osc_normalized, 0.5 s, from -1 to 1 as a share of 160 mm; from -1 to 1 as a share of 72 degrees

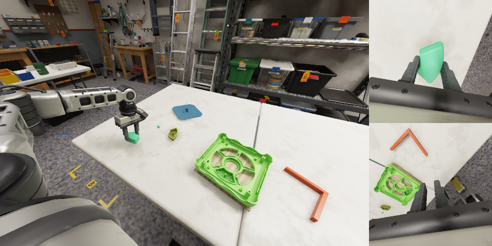R 396 -276 289, -3 16 -99, -73 -68 -9, 17. L 363 482 61, -18 1 -98, -98 12 18, 43. Base. Head 30 38. Camera 115 43 479, 68 39 -62, 50 -87 0

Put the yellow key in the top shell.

[0.117, 0.454, -0.103, 0.375, 0.129, -0.255, 0.69, 0.090, -0.500, 0.392, -0.271, -0.077, -0.154, 0.46, 0.000, 0.000, 0.000, 0.000, 0.000]
